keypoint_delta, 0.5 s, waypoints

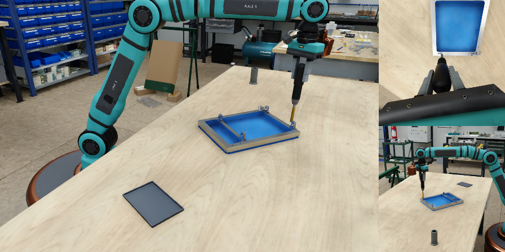R 390 296 994, -2 100 -1, -59 0 81, 35. Base. Camera 518, 0 44 90, 100 0 0

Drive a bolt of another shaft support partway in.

R450390470479500528521500472 B500500500
